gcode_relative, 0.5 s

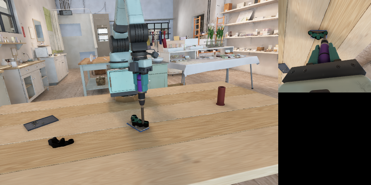R 466 7 199, 0 1 -100, 80 60 0, 30. Camera 1149 -133 392, -94 18 -29, 20 98 -6

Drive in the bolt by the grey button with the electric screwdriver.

G91 G1 X0.1 Y-0.5 Z7.3 A0.0 B-0.2 C0.0 S20.3
